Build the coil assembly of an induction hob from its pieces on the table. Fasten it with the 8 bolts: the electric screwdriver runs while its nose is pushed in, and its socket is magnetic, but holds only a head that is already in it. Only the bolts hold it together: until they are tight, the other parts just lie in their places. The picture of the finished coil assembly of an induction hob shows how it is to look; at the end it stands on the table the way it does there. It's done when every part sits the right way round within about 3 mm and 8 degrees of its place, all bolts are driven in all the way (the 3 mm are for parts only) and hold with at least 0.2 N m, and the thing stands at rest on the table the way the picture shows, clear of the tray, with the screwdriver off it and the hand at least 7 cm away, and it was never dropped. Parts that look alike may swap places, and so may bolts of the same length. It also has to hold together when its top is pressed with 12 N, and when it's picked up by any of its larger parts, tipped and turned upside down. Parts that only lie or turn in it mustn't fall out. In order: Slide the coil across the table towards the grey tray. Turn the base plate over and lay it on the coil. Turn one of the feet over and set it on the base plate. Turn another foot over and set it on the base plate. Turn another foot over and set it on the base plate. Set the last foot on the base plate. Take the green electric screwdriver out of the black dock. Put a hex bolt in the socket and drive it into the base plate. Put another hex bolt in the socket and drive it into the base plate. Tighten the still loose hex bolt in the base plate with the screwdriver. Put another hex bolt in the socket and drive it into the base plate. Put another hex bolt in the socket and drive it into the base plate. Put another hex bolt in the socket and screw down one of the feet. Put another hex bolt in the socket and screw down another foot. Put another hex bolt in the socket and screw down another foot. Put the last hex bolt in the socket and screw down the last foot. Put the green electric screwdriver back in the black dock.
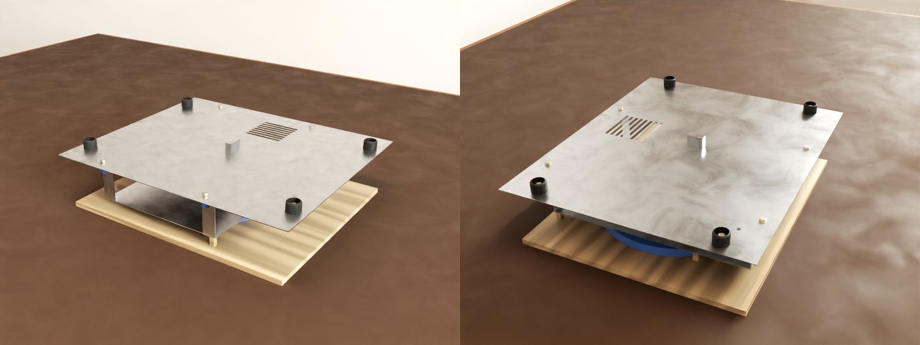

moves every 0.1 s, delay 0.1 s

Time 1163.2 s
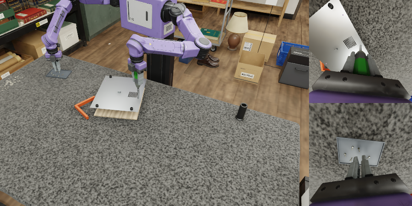C541 R342723586500600496599501513012e368625656 L484686502500600501569500427033e564644520

hold
hold
hold
L500500500
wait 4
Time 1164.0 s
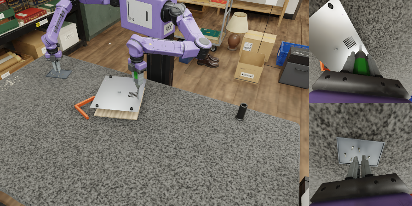C541 R342723586500600496599501513012e367626656 L484686502500600501569500427033e564644520

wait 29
L501500501
L501502501
L501503501
hold
L501503500
